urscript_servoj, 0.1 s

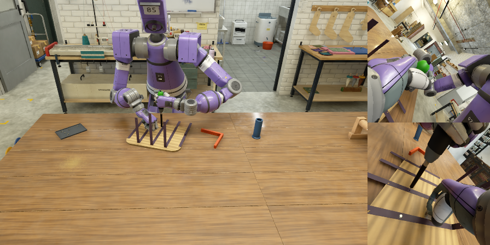R joints 31 15 -34 124 34 -85 -25, 337 19 788, 0 0 -100, 33 94 0, 0, tips 18 40 106, 20 50 107, 7 45 64, -10 43 56. L joints 31 55 -38 124 140 -54 -7, 228 29 972, -76 -65 4, -65 75 -4, 0, tips 35 -64 103, 20 -38 67, 6 -37 67, -9 -35 60. Torso joints 414. Base. Camera 1486 408 1547, -85 -15 -50, -18 98 2
servoj([0.5462, 0.2639, -0.5925, 2.1670, 0.5891, -1.4762, -0.4421]) # right
rq_move(255) # right
set_thumb([0.018, 0.040, 0.106]) # right
set_index([0.020, 0.050, 0.107]) # right
set_middle([0.007, 0.045, 0.064]) # right
set_ring([-0.010, 0.043, 0.056]) # right
servoj([0.5422, 0.9595, -0.6654, 2.1606, 2.4408, -0.9370, -0.1257]) # left
rq_move(255) # left
set_thumb([0.035, -0.064, 0.103]) # left
set_index([0.020, -0.038, 0.067]) # left
set_middle([0.006, -0.037, 0.067]) # left
set_ring([-0.009, -0.035, 0.060]) # left
set_torso([0.414])
set_base([0.000, 0.000, 0.0000])

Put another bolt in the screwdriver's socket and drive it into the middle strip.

set_thumb([0.018, 0.043, 0.104]) # right
set_index([0.020, 0.047, 0.105]) # right
set_ring([-0.010, 0.043, 0.057]) # right
servoj([0.5408, 0.9565, -0.6681, 2.1559, 2.4344, -0.9382, -0.1307]) # left
set_thumb([0.034, -0.066, 0.102]) # left
set_index([0.021, -0.047, 0.058]) # left
set_middle([0.006, -0.044, 0.060]) # left
set_ring([-0.010, -0.045, 0.054]) # left
